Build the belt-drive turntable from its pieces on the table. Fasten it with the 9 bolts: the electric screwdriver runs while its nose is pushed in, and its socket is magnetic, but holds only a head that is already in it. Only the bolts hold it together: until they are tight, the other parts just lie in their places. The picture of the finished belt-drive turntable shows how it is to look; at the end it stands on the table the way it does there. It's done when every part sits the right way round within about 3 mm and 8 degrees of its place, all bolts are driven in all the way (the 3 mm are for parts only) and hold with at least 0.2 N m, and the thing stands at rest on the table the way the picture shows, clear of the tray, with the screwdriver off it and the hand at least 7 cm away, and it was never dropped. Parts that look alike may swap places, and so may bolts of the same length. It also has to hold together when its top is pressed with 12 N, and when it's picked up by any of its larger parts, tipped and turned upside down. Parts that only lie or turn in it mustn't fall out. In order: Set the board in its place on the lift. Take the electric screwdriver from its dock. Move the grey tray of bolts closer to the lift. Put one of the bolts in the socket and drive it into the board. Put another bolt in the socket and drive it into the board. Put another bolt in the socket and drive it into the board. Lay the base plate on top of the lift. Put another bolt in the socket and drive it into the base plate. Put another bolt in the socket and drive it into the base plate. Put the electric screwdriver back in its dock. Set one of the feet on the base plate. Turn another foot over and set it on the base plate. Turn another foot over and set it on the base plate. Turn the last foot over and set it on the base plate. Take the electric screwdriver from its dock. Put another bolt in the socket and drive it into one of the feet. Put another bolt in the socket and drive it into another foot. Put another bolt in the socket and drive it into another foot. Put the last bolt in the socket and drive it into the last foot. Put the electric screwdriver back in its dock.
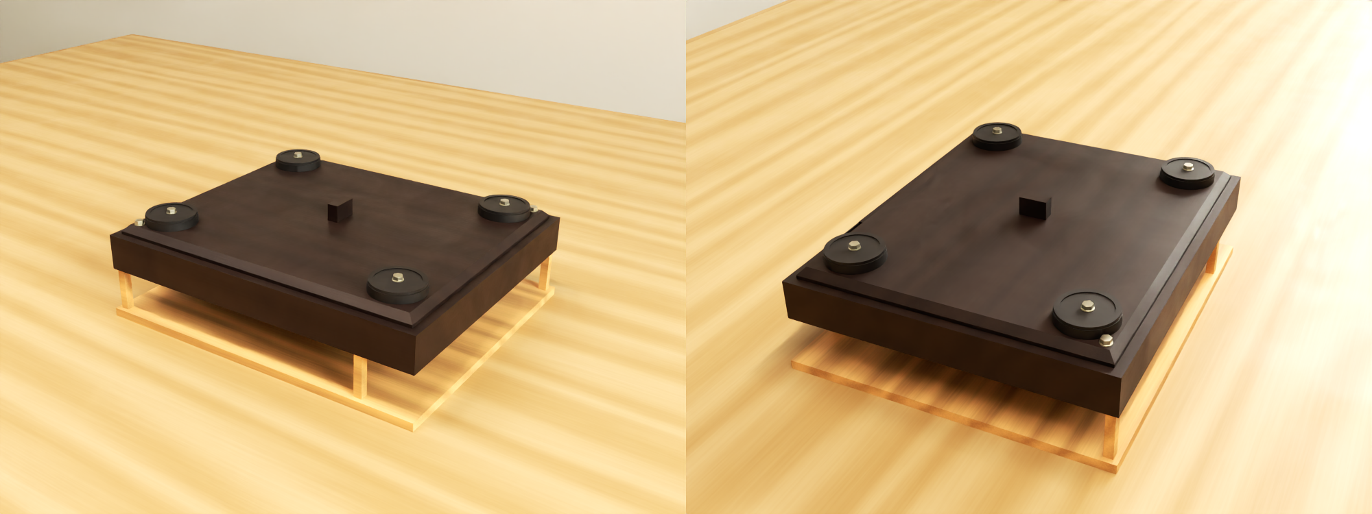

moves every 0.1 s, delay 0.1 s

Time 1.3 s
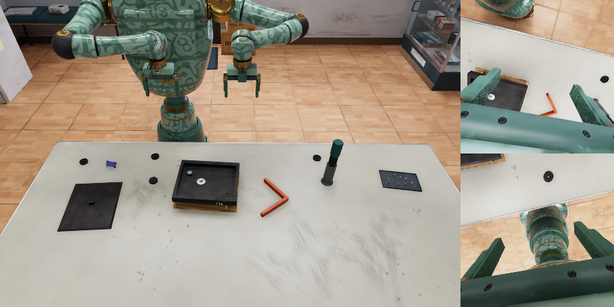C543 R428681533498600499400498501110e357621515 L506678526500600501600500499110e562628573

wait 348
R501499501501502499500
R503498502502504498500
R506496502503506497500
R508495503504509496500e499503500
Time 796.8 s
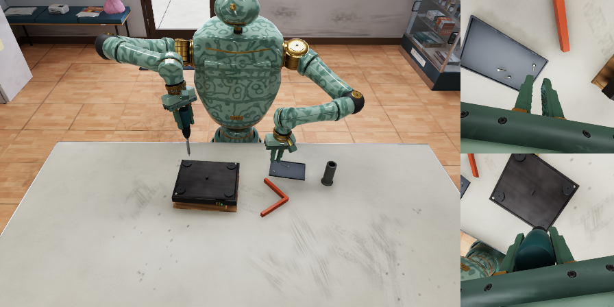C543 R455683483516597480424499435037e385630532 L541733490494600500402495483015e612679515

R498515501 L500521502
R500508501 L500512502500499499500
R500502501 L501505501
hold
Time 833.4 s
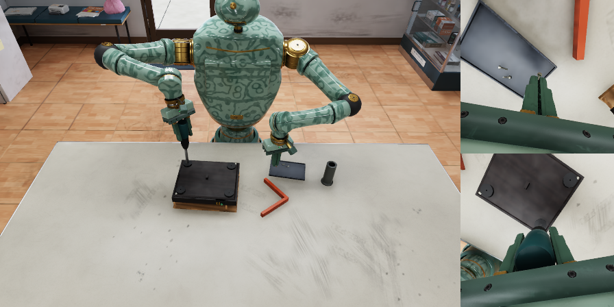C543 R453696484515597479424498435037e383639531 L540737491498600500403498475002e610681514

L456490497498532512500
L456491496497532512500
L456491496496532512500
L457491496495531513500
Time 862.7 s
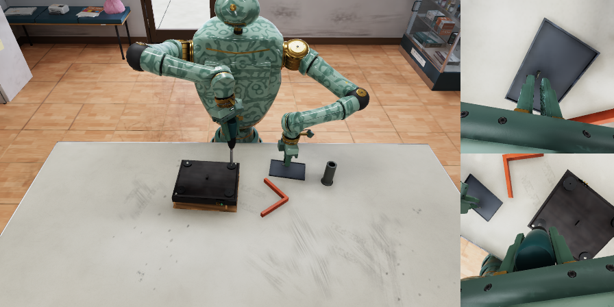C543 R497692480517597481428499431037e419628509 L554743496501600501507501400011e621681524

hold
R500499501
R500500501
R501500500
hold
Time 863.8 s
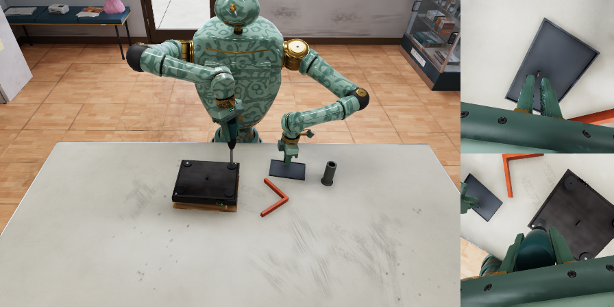C543 R497693480517597481428499431037e419629509 L554743496501600501507501400011e621681524

Le500500500
hold
hold
hold
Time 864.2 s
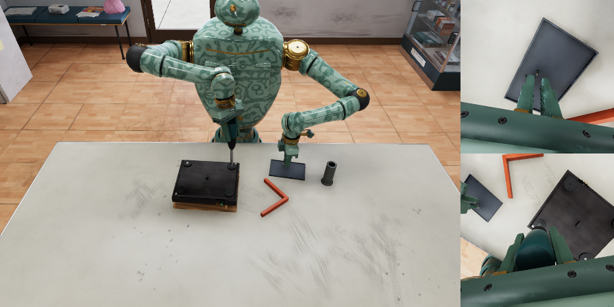C543 R497693480517597481428499431037e419629509 L554742496501600501507501400011e621681524

hold
hold
R500499502
hold
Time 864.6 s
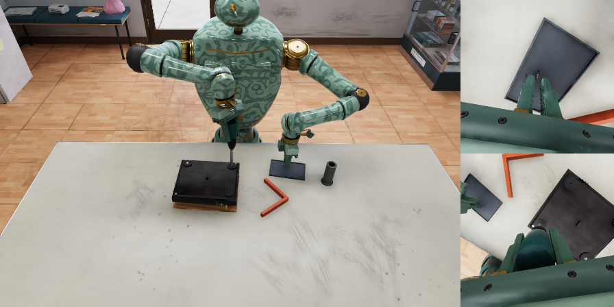C543 R497693480517597481428499431037e419629508 L554743496501600501507501400011e621681524

R500500502
R500500502
R500500502
R500500502
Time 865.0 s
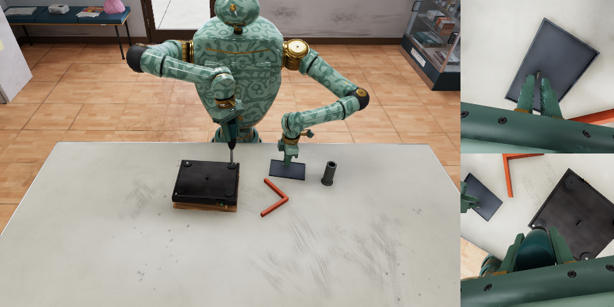C543 R497694480517597481428499431037e419629508 L554743496501600501507501400011e621681524

hold
R500499500
R500500500
hold
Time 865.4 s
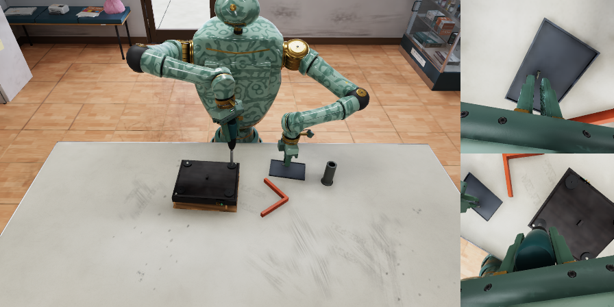C543 R497694480517597481428499431037e419629508 L554743496501600501507501400011e621681524

hold
hold
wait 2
Re500506498
hold
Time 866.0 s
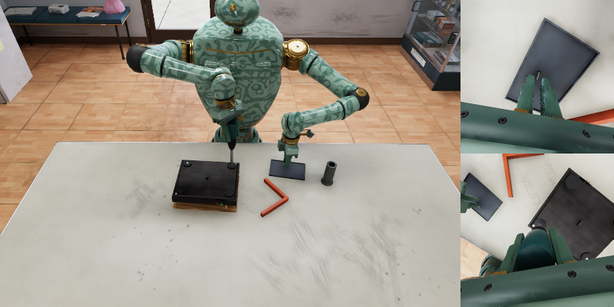C543 R497694480517597481428499431037e419629508 L554743496501600501507501400011e621681524

hold
hold
R500501501
R500503500
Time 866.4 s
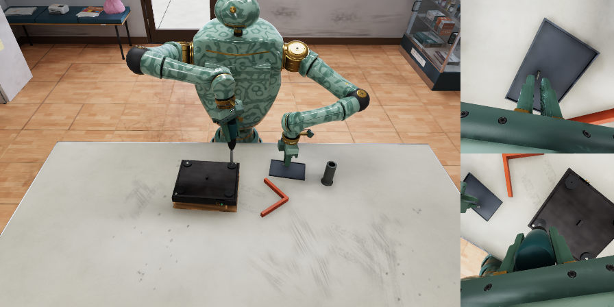C543 R497694480517597480428498431037e419631508 L554743496501600501507501400011e621682523

R500503500
R500503500
hold
R500502501
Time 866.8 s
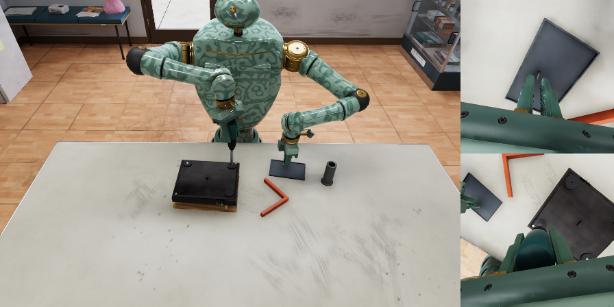C543 R497695480517597480428499431037e419631508 L554743496501600501507501400011e621682524

hold
hold
hold
R500503500
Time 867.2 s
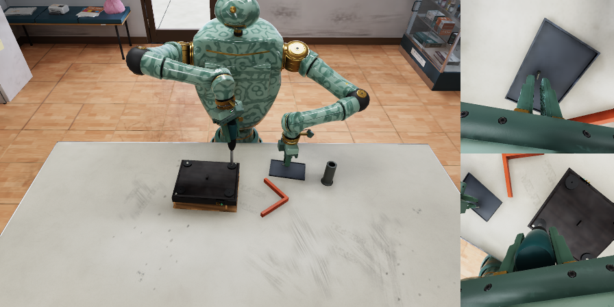C543 R497695480517597480428498431037e419631508 L554743496501600501507501400011e621682523

hold
R500503501
R500504501
hold
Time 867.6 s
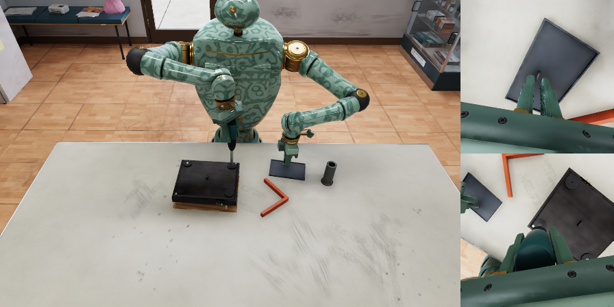C543 R497695480517597480428498431037e419631508 L554743496501600501507501400011e621682523

hold
hold
R500504500
hold
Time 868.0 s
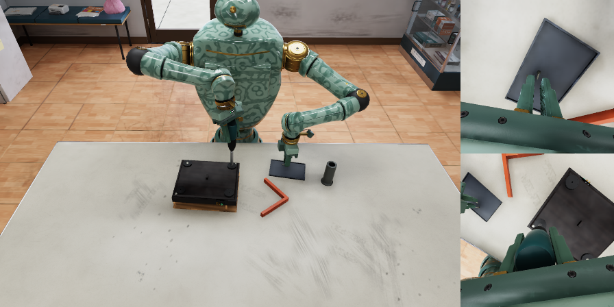C543 R497695480517597480428498431037e419631508 L554743496501600501507501400011e621682523

hold
hold
hold
R500504501
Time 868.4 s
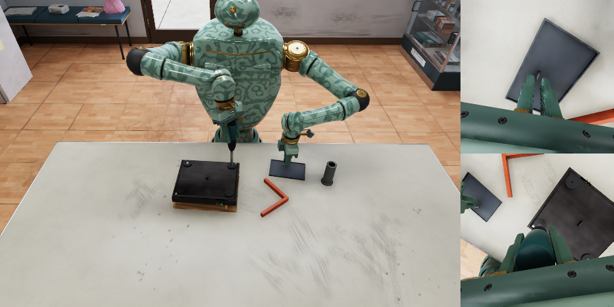C543 R497695480517597480428499431037e419632508 L554743496501600501507501400011e621682523

hold
hold
hold
hold
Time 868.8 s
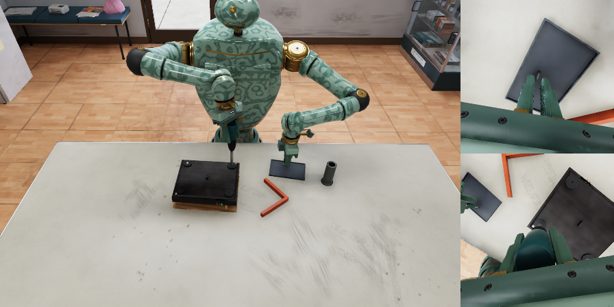C543 R497696480517597480428498431037e419632508 L554743496501600501507501400011e621682523

R500504500
hold
hold
hold
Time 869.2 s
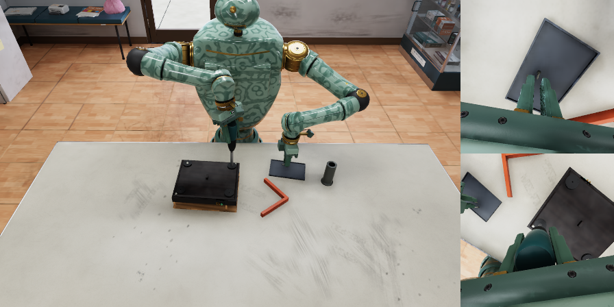C543 R498696480517597480428498431037e419632507 L554743496501600501507501400011e621682523

R500504501
hold
hold
hold
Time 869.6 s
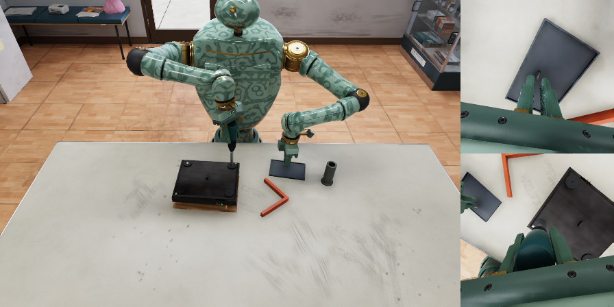C543 R498696480517597480428498431037e419632507 L554743496501600501507501400011e621682523

hold
R500504500
hold
hold
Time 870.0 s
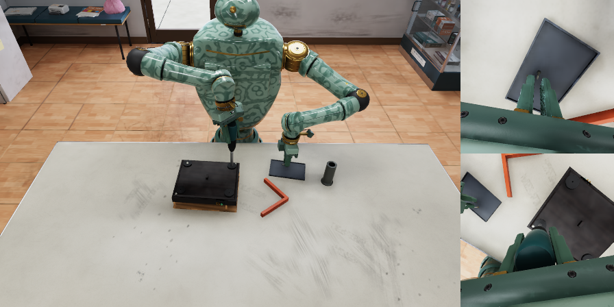C543 R498696480517597480428498431037e419632507 L554743496501600501507501400011e621682523

hold
R500504501
hold
hold
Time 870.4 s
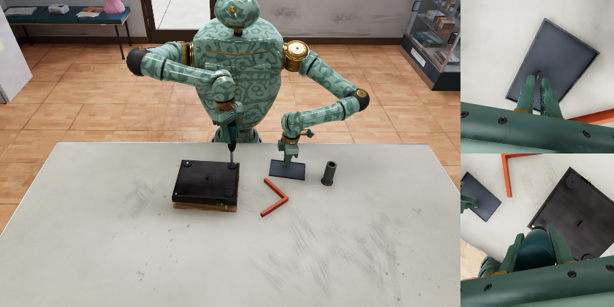C543 R498696480517597480428498431037e419632507 L554743496501600501507501400011e621682523

R500504500
hold
hold
hold
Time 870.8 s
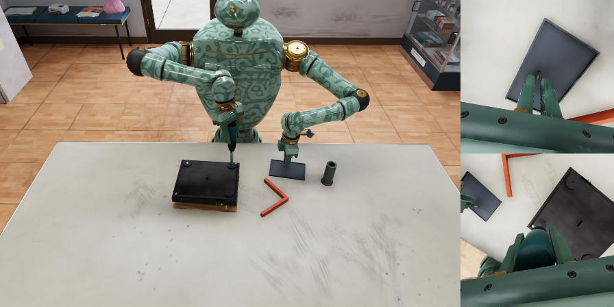C543 R498696480517597480428498430037e419632507 L554743496501600501507501400011e621682523

hold
hold
hold
hold
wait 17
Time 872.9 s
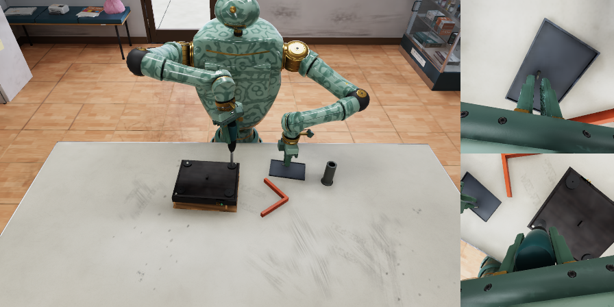C543 R498696480517597480428498431037e419632507 L554743496501600501507501400011e621682523

hold
hold
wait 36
L501501500
L503501500
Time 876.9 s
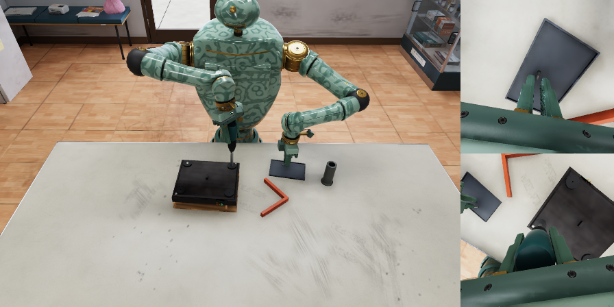C543 R498696480517597480428498431037e419632507 L554743496501600501507501400011e621682523

L504502500500499500500
L504502500
L504503501
L504503501
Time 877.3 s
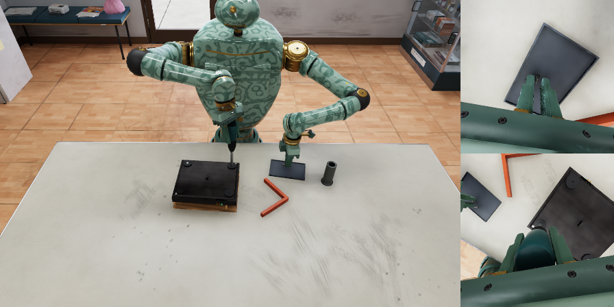C543 R498696480517597480428498431037e419632507 L556744496501600501508501400011e622682525

L504503501500499500500
L504503501
L503503501
L502504501
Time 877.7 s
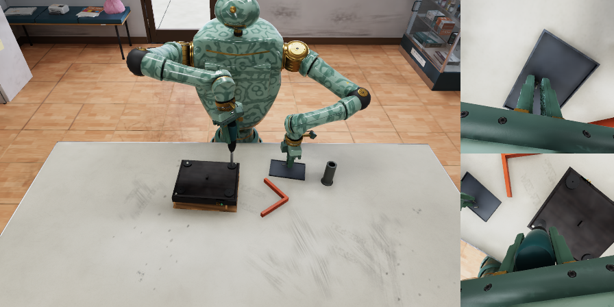C543 R498696480517597480428498431037e419632507 L558745497501600501509501400011e623682526

L501504500
L500504500
L500504500
L500503500
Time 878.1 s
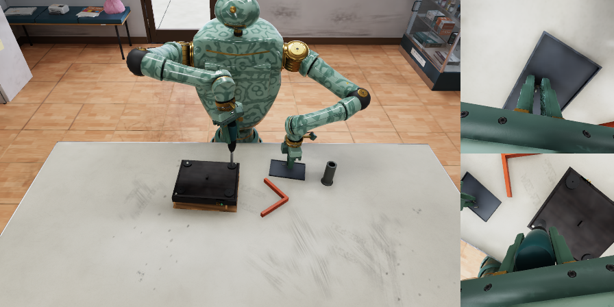C543 R498696480517597480428498431037e419632507 L558747497501600501509501400011e623683527

hold
L500500500
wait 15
L500500500500500500497
hold
L500500501500500500497
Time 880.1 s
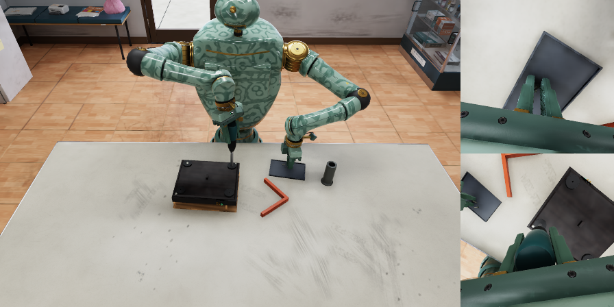C543 R498696480517597480428498431037e419632507 L558747497501600501509501400007e623683527

hold
hold
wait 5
L499499499
L499496499
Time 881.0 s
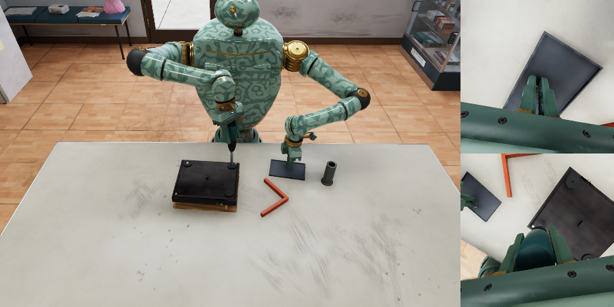C543 R498696480517597480428498431037e419632507 L558747497501600501509501400006e623683527

L500495498
L500497495
L499500493
L499503495
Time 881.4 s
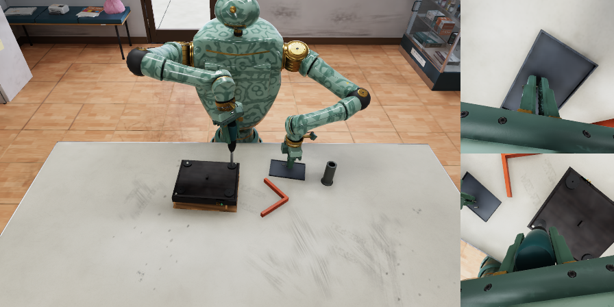C543 R498696480517597480428498431037e419632507 L558746495501600501509501400006e623683526

L500505498
hold
L500500500500500500506
L500500500
